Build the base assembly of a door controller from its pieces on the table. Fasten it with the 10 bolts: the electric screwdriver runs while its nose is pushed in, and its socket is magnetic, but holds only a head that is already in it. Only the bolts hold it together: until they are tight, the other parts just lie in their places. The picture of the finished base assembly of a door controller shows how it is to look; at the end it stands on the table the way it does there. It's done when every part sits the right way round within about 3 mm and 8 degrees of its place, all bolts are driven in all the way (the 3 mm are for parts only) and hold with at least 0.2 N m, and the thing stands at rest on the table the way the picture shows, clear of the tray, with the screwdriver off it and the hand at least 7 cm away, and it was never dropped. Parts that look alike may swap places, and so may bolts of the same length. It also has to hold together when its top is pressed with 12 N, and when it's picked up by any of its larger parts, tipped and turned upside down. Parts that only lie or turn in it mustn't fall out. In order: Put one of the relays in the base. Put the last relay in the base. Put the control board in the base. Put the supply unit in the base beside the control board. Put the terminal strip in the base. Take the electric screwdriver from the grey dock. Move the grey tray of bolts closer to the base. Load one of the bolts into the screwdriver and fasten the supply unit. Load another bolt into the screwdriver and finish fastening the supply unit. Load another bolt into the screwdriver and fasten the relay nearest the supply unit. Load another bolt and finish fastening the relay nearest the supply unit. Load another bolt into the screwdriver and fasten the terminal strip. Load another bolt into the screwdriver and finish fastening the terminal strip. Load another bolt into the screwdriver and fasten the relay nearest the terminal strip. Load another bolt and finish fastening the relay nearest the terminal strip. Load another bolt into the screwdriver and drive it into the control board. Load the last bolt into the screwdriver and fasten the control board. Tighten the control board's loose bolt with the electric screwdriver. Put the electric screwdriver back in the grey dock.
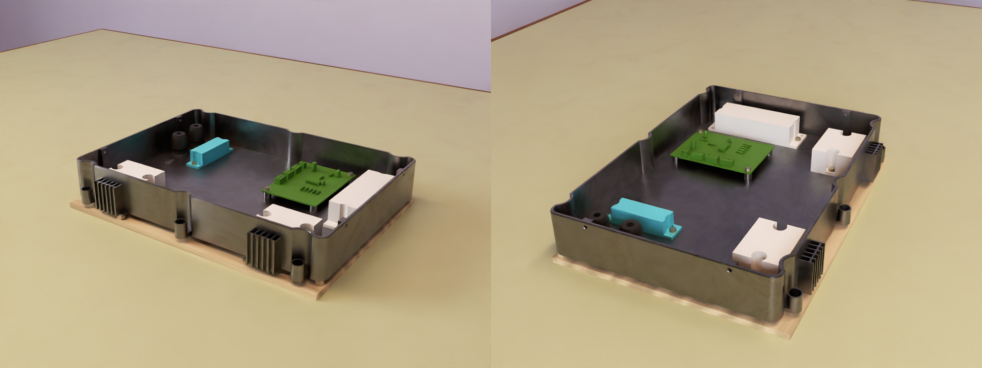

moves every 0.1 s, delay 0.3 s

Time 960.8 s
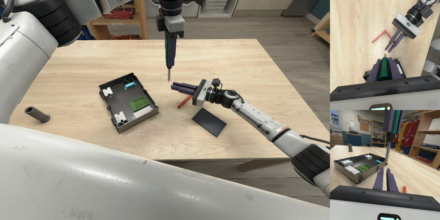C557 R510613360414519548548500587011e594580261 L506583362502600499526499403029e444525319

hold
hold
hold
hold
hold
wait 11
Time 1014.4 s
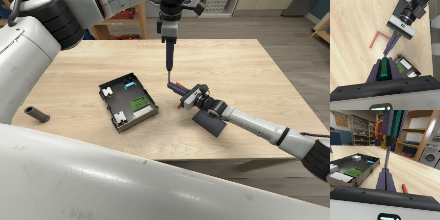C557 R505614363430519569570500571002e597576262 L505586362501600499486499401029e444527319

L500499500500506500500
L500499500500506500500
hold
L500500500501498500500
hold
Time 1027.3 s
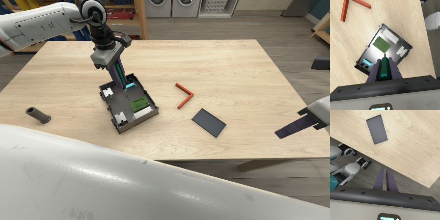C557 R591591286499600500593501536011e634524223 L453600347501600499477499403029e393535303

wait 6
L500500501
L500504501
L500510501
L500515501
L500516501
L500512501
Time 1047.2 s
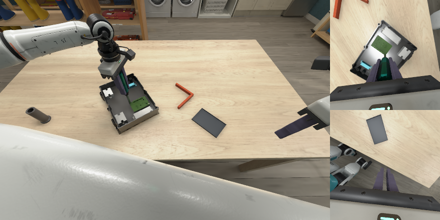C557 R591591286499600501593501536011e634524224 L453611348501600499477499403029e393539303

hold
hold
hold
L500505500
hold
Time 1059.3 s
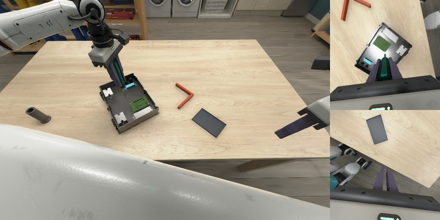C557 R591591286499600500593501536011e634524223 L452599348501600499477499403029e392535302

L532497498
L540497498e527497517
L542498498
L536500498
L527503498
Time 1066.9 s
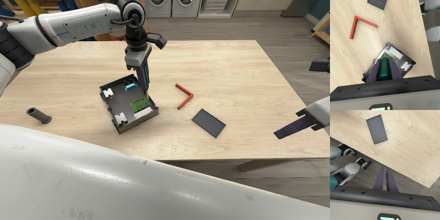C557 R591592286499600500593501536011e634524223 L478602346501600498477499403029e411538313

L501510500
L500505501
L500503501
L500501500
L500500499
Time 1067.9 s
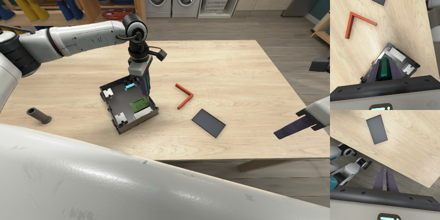C557 R591592286499600500593501536011e634524223 L479611346501600499477499403029e412541313

L500500499
L501501500
hold
hold
hold
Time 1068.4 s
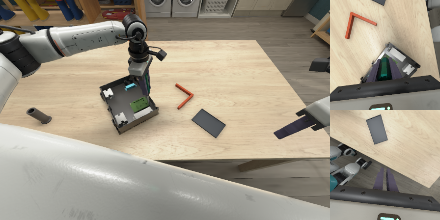C557 R591592286499600500593501536011e634524223 L479611347501600499477499403029e412542313

hold
hold
hold
hold
hold
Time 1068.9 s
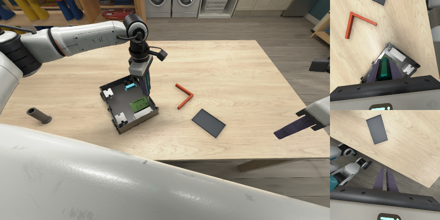C557 R591592286499600500593501536011e634524223 L479611347500600498477499403029e412542313

hold
hold
hold
hold
hold
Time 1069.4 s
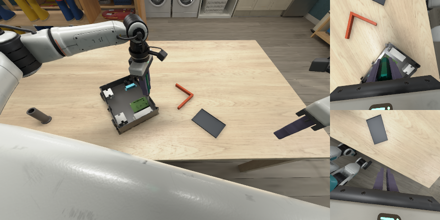C557 R591592286499600500593501536011e634524223 L479611347500600498477499403029e412542313

hold
hold
hold
hold
L500502500
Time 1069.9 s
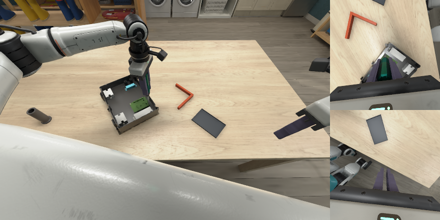C557 R591592286499600500593501536011e634524223 L479611347500600498477499403029e412542313

L500504500
L500505500
L500506501
L500506500
L500505500
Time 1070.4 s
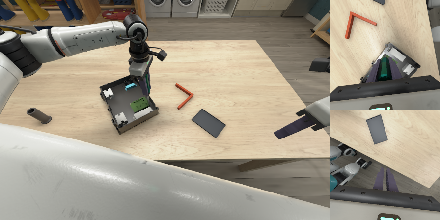C557 R591592286499600501593501536011e634524224 L479612347500600499477499403029e412542313

hold
L500504500
hold
hold
L500504500
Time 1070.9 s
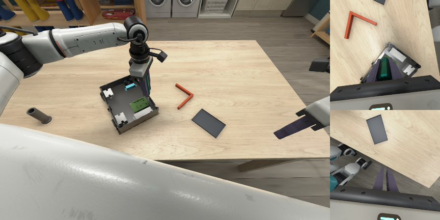C557 R591592286499600501593501536011e634524224 L479612347500600498477499403029e412542313

hold
hold
hold
L500504500
hold
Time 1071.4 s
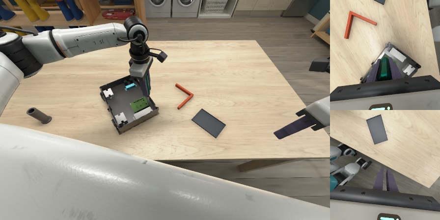C557 R591592286499600501593501536011e634524224 L479613347500600498477499403029e412542313

hold
L500504500
hold
hold
L500504500
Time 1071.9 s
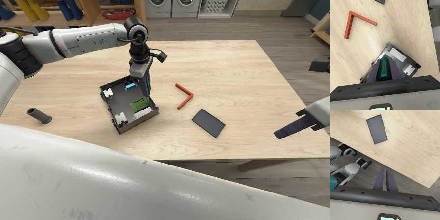C557 R591592286499600501593501536011e634524224 L479613347500600498477499403029e412542313

hold
L500504501
L500505501
hold
L500504500
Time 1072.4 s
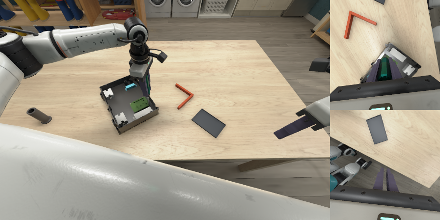C557 R591592286499600501593501536011e634524224 L479613347500600498477499403029e412542313

hold
hold
hold
hold
hold
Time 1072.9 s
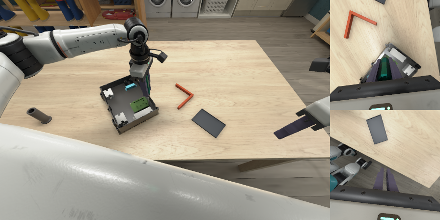C557 R591592286499600501593501536011e634524224 L479613347500600498478498403029e412542313

L500505500
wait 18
L500504500
L500502500
L500498500
L499493500
L499486500
L498474500
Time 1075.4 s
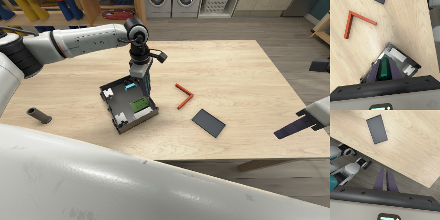C557 R591592286499600501593501536011e634524224 L479613347500600498477499403029e412542313

L498470500
L498477500
L498485501
hold
hold
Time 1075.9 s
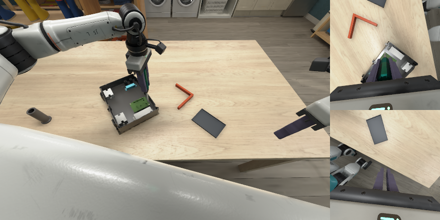C557 R591592286499600500593501536011e634524223 L478603347501600499477499403029e411538313

L500499500
L500499500
hold
hold
hold
hold
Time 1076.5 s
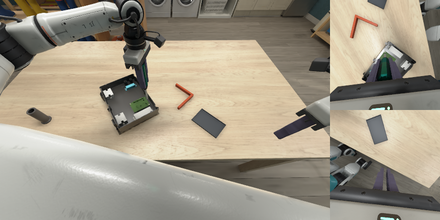C557 R591592286499600500593501536011e634524223 L477600347501600498477499403029e411537313

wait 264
L497498500
L491496499
L482492497500499500500
L472488496500497500500
L464485494500497500500
L457482492500497500500
L454482491500496500500
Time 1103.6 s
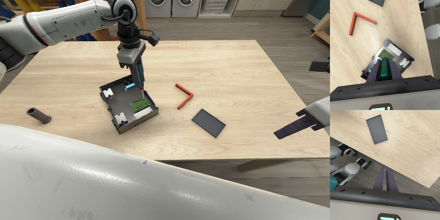C557 R591592286499600500593501536011e634524223 L470597346501600499479499402029e404536310

L454483492499496500500
L454486492499497501500
L453490493500497501500
L452494492500496501500
L451497491499496500500
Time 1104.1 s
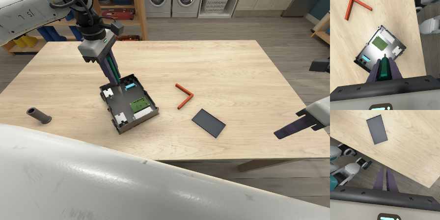C557 R591592286499600500593501536011e634524223 L445589342501600499486499401029e386533297

L451498492499496500500
L451498493500496501500
L451498493500497501500
L451498492500497500500
L451499492500496500500
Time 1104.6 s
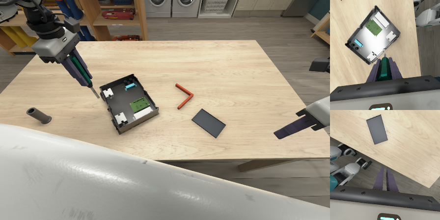C557 R591592286499600500593501536011e634524223 L418587337501600499493499400029e373532280

L450499492500496501500
L450500492500496501500
L450500493500496501500
L450500493500497501500
L451500492500497500500
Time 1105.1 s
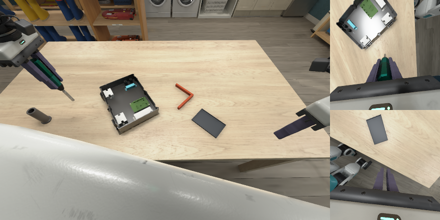C557 R591592286499600500593501536011e634524223 L391587333501600499500499400029e366531264

L452499491500496500500e497502486
L452498491500496501500
L452498492500496501500
L454499493500497501500
L460501494500497501500
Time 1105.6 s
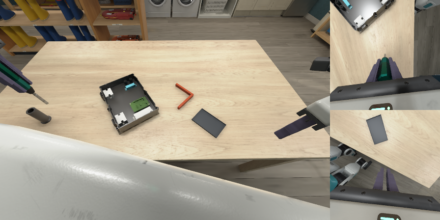C557 R591591286499600500593501536011e634524223 L363586329502600499506499400029e364530256

L468503495500497501500
L478504496
L489503498
L496502500
hold
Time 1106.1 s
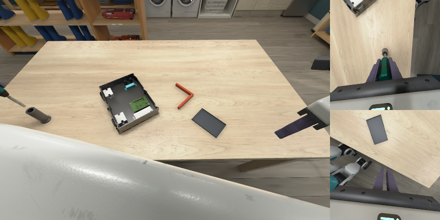C557 R591591286499600500593501536011e634524223 L344588326501600499512499401029e364530255

hold
hold
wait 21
L502501500
L503505500
L504509500
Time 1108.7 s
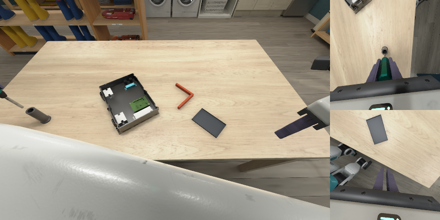C557 R591591286499600500593501536011e634524223 L343588326501600499512499401029e364530255

L505512500
L504515501
L503519501
L501524501
L500527501
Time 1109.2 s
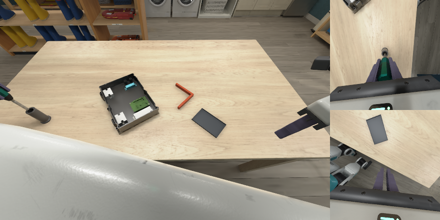C557 R591591286499600500593501536011e634524223 L345594326501600499512499401029e364530255

L500527501
L500526501
L499522500
L500517499
L500511499
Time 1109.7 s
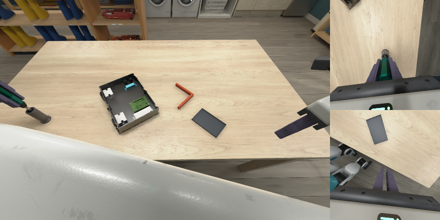C557 R591591286499600500593501536011e634524223 L345609327501600499512499401029e364530256

L500507500
L500505500
L500503500
hold
L499501501
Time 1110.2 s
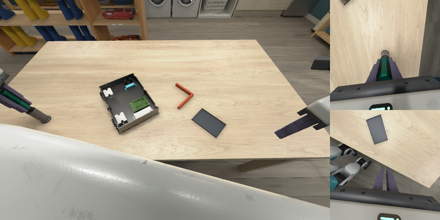C557 R591591286499600501593501536011e634524223 L345616326501600498512498401029e364531257

hold
hold
hold
L499502501501500500519
hold
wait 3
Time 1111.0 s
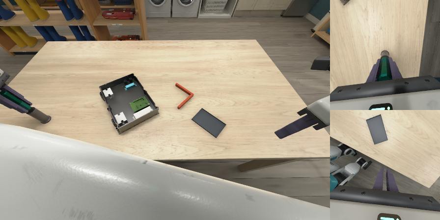C557 R591591286499600501593501536011e633524224 L345616326501600499512499401041e364530257

hold
hold
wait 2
L500495500
L500489500
L501479500
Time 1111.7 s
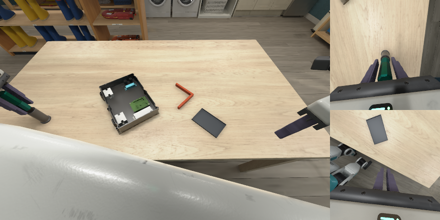C557 R591591286499600500593501536011e634524223 L345617326501600499512499401048e364530257

L501467501
L500457500
L500451499
L500452499
L501458500
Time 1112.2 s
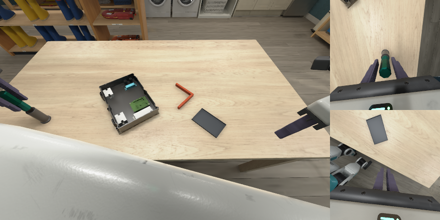C557 R591591286499600500593501536011e634524223 L345605326501600500512500401048e364529255

L501469500499500500500
L501480500
L500490500
L500496500
hold
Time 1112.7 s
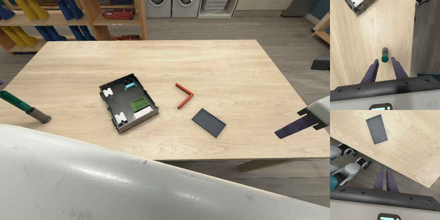C557 R591591286499600500593501536011e634524223 L345583326501600500512499401048e364529256

hold
hold
hold
hold
hold
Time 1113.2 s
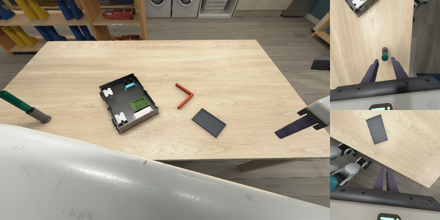C557 R591591286499600500593501536011e634524223 L345581326501600499512499401048e364529256

hold
hold
hold
hold
hold
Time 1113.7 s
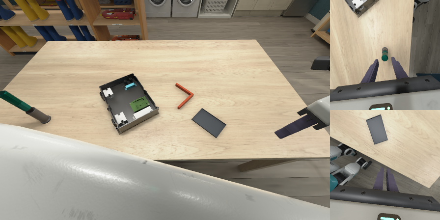C557 R591591286499600500593501536011e634524223 L345581326501600499512499401048e364529256

done
